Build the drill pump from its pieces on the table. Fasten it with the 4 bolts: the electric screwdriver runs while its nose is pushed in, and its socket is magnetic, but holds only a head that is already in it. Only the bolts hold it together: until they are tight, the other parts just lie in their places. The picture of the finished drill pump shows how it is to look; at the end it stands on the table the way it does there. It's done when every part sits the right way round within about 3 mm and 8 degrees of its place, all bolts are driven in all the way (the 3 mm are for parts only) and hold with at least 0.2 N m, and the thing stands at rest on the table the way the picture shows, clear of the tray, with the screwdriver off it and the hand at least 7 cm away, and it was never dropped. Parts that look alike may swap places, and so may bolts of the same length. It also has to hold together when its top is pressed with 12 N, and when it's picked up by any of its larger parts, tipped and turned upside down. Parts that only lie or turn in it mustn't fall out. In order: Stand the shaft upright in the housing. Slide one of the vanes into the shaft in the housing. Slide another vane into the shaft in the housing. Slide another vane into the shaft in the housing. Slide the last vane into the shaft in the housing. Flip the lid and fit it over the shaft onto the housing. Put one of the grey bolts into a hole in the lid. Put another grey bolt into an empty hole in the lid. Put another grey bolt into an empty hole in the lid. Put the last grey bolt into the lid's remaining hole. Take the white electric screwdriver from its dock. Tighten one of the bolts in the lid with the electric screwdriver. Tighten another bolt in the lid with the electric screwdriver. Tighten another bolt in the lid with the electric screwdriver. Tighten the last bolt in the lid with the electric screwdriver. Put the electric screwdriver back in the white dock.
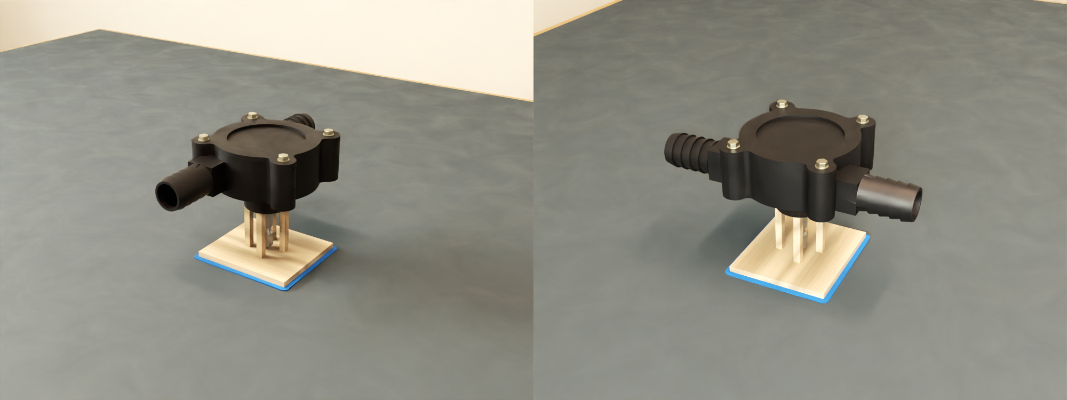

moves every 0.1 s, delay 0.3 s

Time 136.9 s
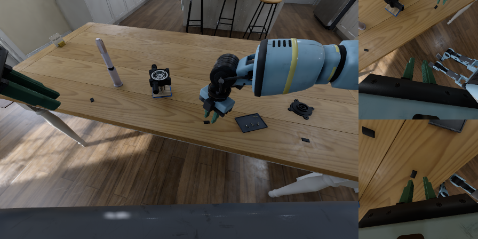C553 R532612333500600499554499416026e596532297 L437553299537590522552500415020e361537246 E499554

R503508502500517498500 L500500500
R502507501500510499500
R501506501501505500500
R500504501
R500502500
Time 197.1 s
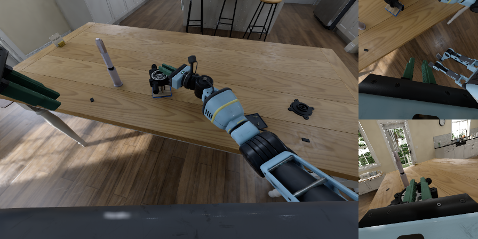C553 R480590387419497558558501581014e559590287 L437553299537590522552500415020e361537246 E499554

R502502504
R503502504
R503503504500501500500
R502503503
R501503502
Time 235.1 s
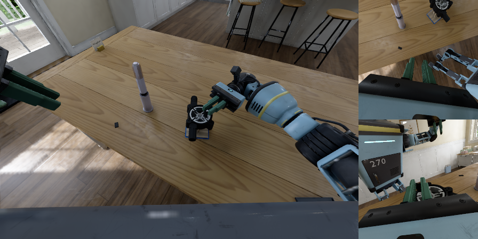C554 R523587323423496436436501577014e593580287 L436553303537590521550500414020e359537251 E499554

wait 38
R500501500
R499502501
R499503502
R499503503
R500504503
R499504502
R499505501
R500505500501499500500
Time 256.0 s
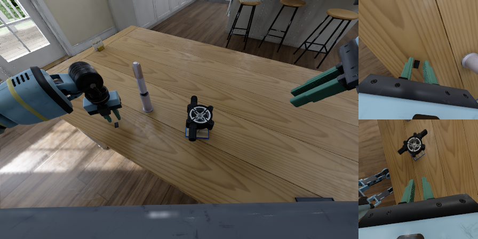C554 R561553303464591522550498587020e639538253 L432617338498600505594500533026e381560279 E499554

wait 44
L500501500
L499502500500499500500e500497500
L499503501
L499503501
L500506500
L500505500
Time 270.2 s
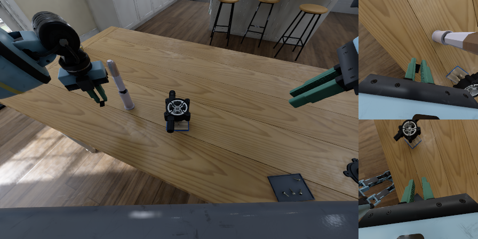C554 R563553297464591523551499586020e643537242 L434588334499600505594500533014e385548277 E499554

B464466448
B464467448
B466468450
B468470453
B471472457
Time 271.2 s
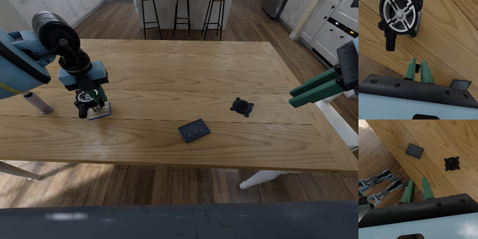C554 R564554294464590522550499587020e642539245 L434590329498600505594500534014e383549272 E499554

hold
hold
hold
hold
hold
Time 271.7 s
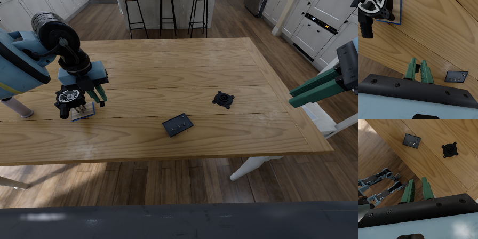C554 R561553300463590522548499588020e640538252 L431589333498600505593500536014e380548275 E499554

hold
hold
hold
hold
hold
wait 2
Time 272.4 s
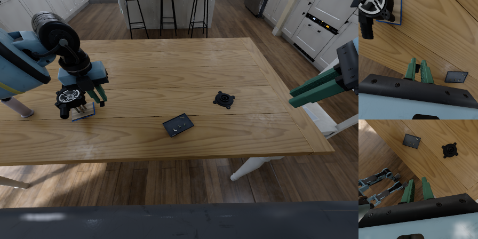C554 R562553300463591522548499587020e640538251 L431589333498600505593500536014e381548275 E499554

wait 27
L499500501
L498500505503502498500
L495500510507504495500
L490499518511506492500
L485498525516508490500
L481498530520510487500
L477497532523511486500
L474495531525510488500
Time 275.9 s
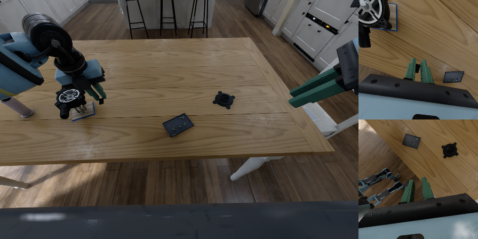C554 R561553300463591522548499587020e640538251 L428588339508598518595487528014e376550269 E499554

L473493528526508490500
L472492524526507491500
L471492520526506493500
L470493515527505496500
L470495510527503498500
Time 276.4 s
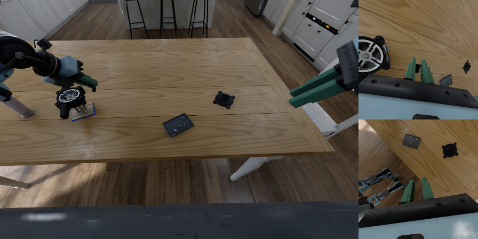C554 R562553300463591522548499587020e640538251 L415586355534577553592461498014e366555254 E499554

L470496504527501500500
L472497499526500502500
L478498496522500503500
L484499494517499504500
L487500493514498504500
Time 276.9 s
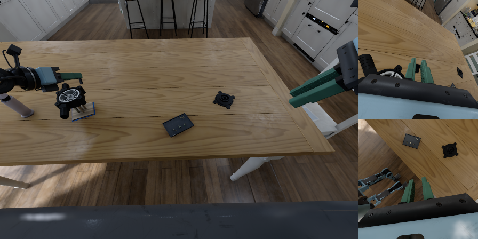C554 R561553300463591522548499587020e640538251 L399583361541542581590465472014e360559239 E499554

L489500492514499504500e501516484
L489500491514499504500
L488501490515498505500e509536482
L488504488515498506500
L489504488514499505500
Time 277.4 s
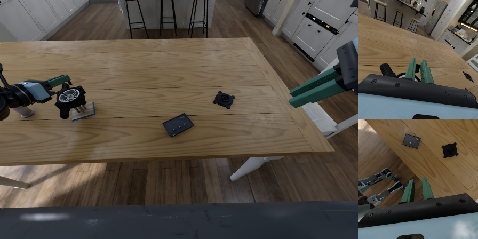C554 R561553300463591522548499587020e640537251 L390582357538517591592482465014e360567230 E499554

L491505490511499505500e518537487
L493506493508499503500
L497505497
L500503499
hold
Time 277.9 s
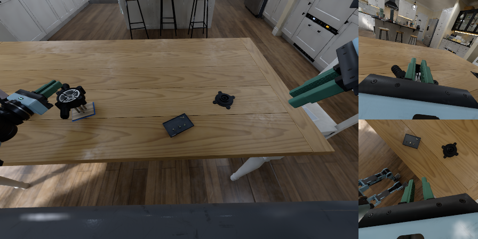C554 R561554300463591522548499587020e640538252 L384585351534499594594499466014e369587222 E499554

hold
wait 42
L500501500
hold
L500501500500499501500
L500503500
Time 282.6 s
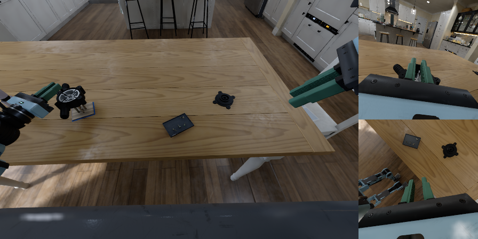C554 R561553300463591522548499587020e640538251 L384585350534497594594499466014e370588222 E499554

L501504499
L501505499
L501505499
L500505499
L500505500
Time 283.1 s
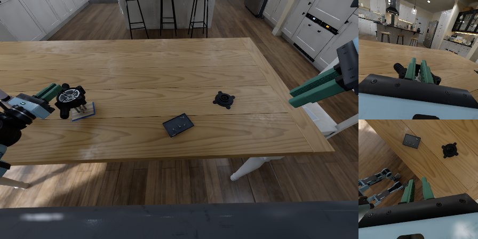C554 R561553300463591522548499587020e640538251 L384587350534497594594500466014e370589221 E499554

L500504500
L499504501
L498503501
L498502501
L497501501
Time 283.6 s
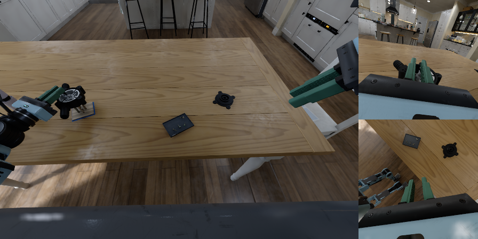C554 R561553300463591522548499587020e640538251 L384590350534497594594500466014e372591221 E499554

L496502501
L495502501
L496503501
L497503501
L498504501500501500500
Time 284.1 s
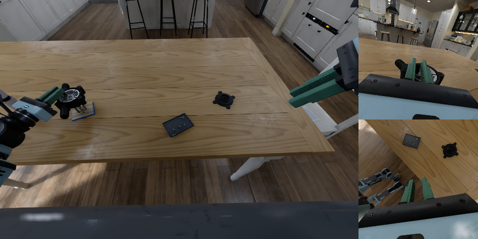C554 R561553300463591522548499587020e640538251 L383591351534497594594500466014e373592222 E499554

L499503501
L499503501
hold
L500501500
hold
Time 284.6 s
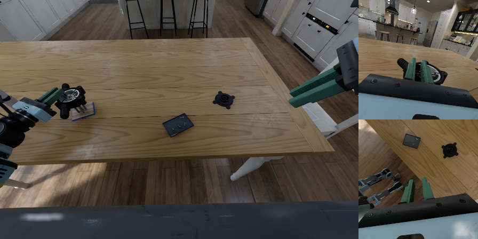C554 R561553300463591522548499587020e640538252 L381592351534497594594500465014e373593223 E499554

hold
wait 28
L500500500500500500514
L500500500500500500506
hold
hold
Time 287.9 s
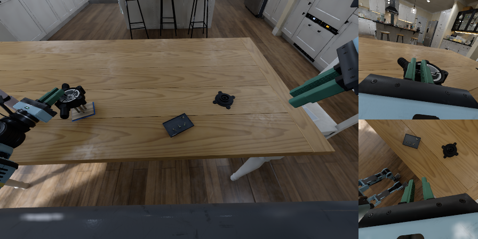C554 R561553300463591522548499587020e640538251 L381593351535497594594500465014e374593223 E499554

hold
L500499500
L500498500
L500495500
L500493500
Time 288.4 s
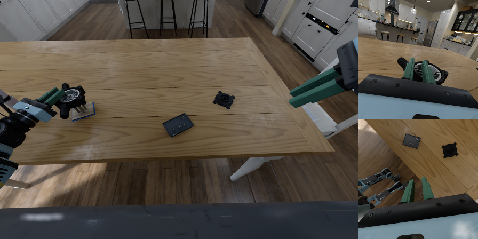C554 R561553300463591522548499587020e640538251 L381593351535497594594500465020e374593223 E499554

L500492500
L500492500
L500493500
L500495499
hold
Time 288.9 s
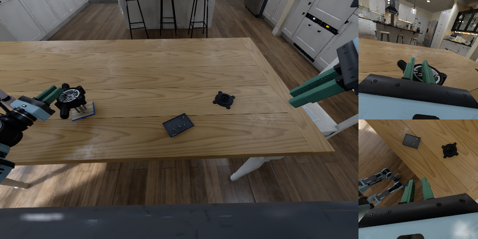C554 R561553300463591522548499587020e640538251 L381589351535497594594500465020e372591223 E499554

hold
hold
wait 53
L500499500499500500503
L501497500498501500500
L503495500496505502500
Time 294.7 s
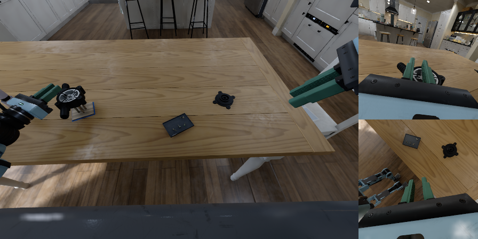C554 R561553300463591522548499587020e640538251 L381588351535497594594500465020e371590223 E499554

L504494500492510504495
L506495501487514507500
L507496500484518509500
L507496498482520511500
L506498497482521514500
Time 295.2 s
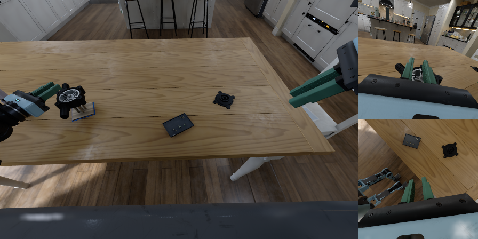C554 R561553300463591522548499587020e640538251 L383586351542505591591500458018e366582224 E499554

L506499496483521516500
L507500496484522517500
L506499497485523519500
L505500497486524521500
L505502496488524522500
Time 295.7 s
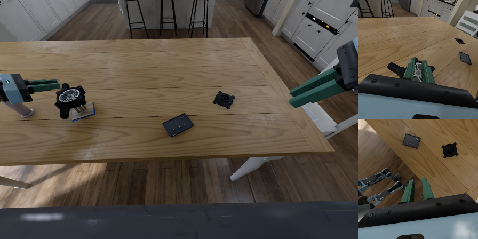C554 R561553300464591522548499587020e640538252 L386585350565543563569500428018e362566239 E499554

L504505496490523523500
L502507497493523524500
L501508498495524524500
L501509499496524524500
L501508501499524524500
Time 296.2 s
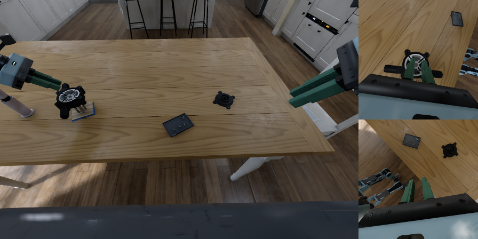C554 R561553300464591522548499587020e640538251 L388586348556582516528499404018e374555266 E499554

L500508502501523524500
L499508502503520521500
L499508502503516517500
L499508502503511511500
L500507502502507507500
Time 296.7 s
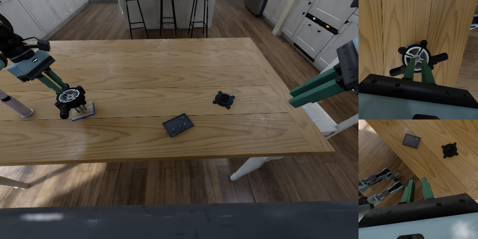C554 R561553300464591521548499587020e640538251 L388590348520598496488499401018e380551274 E499554

L500506500
L501504500
hold
hold
hold
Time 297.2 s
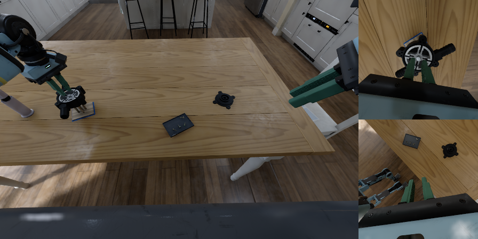C554 R562553300463591522548499587020e640538251 L388594348499600499469499405018e380552273 E499554

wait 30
L500501500
L500502500
L501503500
L501504500
L501505501501500500500
L500505501
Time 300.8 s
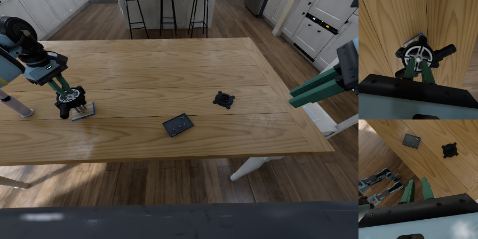C554 R561553300463591522548499587020e640538251 L388595349500600499469499405018e380552273 E499554

L500505500
L500505500
L500504500
L500503500
L500502499
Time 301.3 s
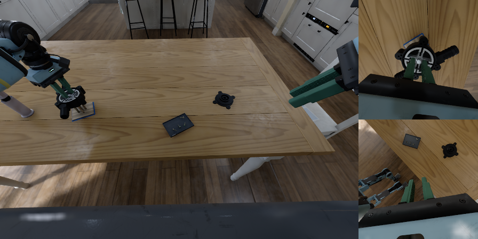C554 R561553300463591522548499587020e640538251 L389598349500600499469499405018e380553273 E499554

hold
L500501500
hold
hold
hold
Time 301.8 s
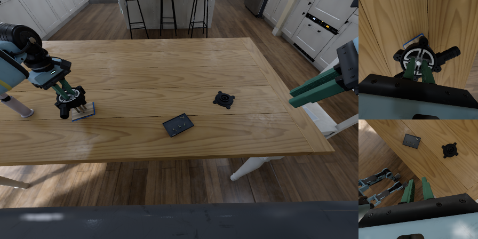C554 R561553300463591522548499587020e640538251 L388599349500600500469499405018e379554273 E499554

L500500500500500500512
hold
hold
hold
hold
hold
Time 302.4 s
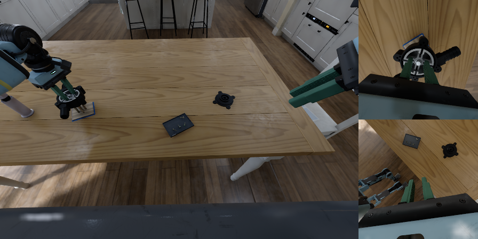C554 R561553300463591522548499587020e640538251 L388599349500600499469499405029e380554273 E499554

hold
hold
hold
hold
hold
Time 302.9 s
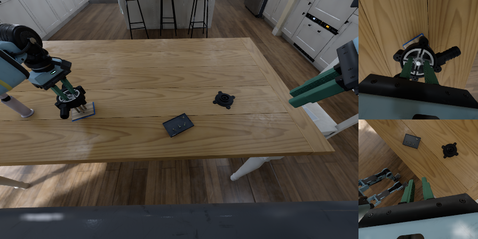C554 R561553300463591522548499587020e640538251 L388599349500600499469499405029e380554273 E499554

hold
hold
hold
L500500500500500500493
hold
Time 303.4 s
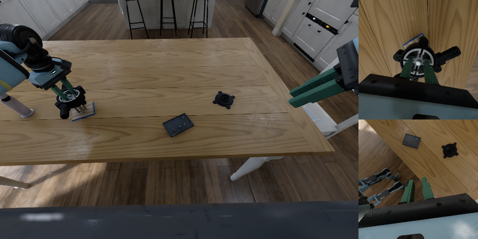C554 R561553300463591522548499587020e640538251 L388599349500600499469499405029e380554273 E499554

hold
hold
L500499500
L500497500
L500495500
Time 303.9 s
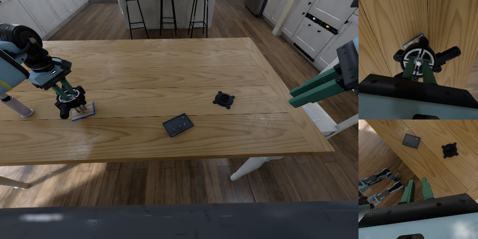C554 R561553300463591522548499587020e640538251 L388599349500600499469499405022e380554273 E499554

L500492500
L500491500
L500490500
L500492500
L501494500
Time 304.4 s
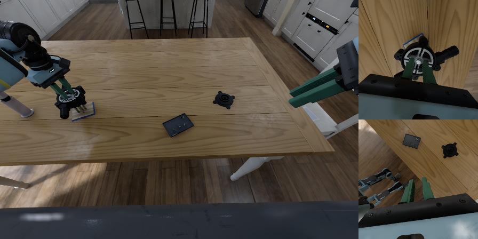C554 R561553300463591522548499587020e640538251 L388597349500600499469499405022e380553273 E499554

L501497500
hold
hold
hold
hold
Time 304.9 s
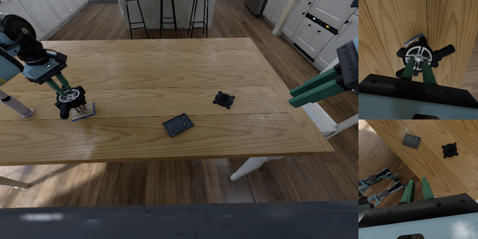C554 R562553300463591522548499587020e640538251 L389593349500600499469499405022e380551273 E499554

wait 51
L500499500500498500500
L500498500500495500500
L500496500500489500496
L500494500500482500500
L500492500500475500500
L500491500500469500500
L500491500500467500500
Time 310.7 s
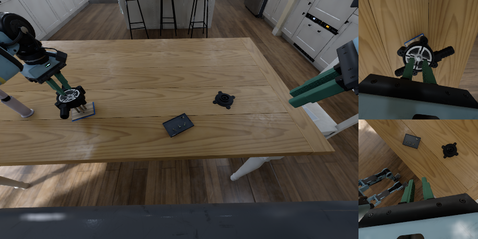C554 R561553300463591522548499587020e640538251 L389592349500600499478499402019e380551273 E499554

L500492500500466500500
L500496499500466500500
L500500500500466500500
L500504500500466500500
L500507500500466500500
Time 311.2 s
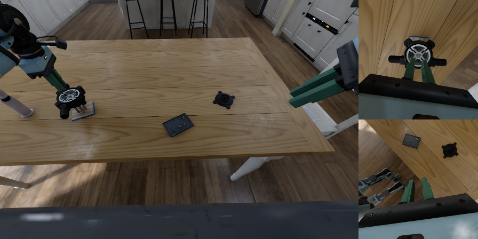C554 R561553300463591522548499587020e640538251 L389587349500600500541500409018e380550274 E499554

L500509499501468500500
L501509499501472500500
L500509500500478500500
L500509501500485500500
L500508500500492500500
